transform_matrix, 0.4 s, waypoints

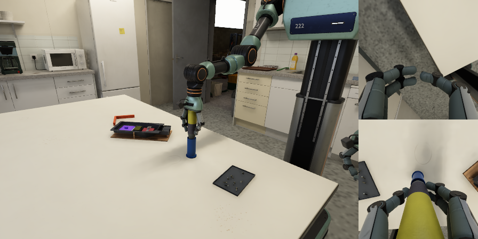R 611 -232 890, 3 -2 -100, 0 -100 2, 32, tips 0 -26 146, 12 23 147, -12 23 147. L 456 289 872, 0 -2 -100, -56 -83 1, 5, tips 0 12 130, 12 -11 130, -12 -10 131. Base. Camera 1138 337 1221, -59 -73 -35, -78 63 0
right matrix: 1.000 -0.002 0.030 0.611 -0.001 -1.000 -0.017 -0.232 0.030 0.017 -0.999 0.890; gripper: 0.032; thumb: 0.000 -0.026 0.146; index: 0.012 0.023 0.147; middle: -0.012 0.023 0.147
left matrix: 0.825 -0.565 -0.003 0.456 -0.564 -0.825 -0.016 0.289 0.007 0.015 -1.000 0.872; gripper: 0.005; thumb: 0.000 0.012 0.130; index: 0.012 -0.011 0.130; middle: -0.012 -0.010 0.131
base: 0.000 0.000 0.000

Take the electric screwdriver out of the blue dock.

right matrix: 1.000 -0.001 0.029 0.611 -0.001 -1.000 -0.016 -0.231 0.029 0.016 -0.999 0.890; gripper: 0.013; thumb: 0.000 0.002 0.134; index: 0.012 0.004 0.140; middle: -0.012 0.005 0.140
left matrix: 0.826 -0.564 -0.004 0.456 -0.564 -0.826 -0.015 0.289 0.006 0.015 -1.000 0.872; index: 0.012 -0.012 0.131; middle: -0.012 -0.011 0.130
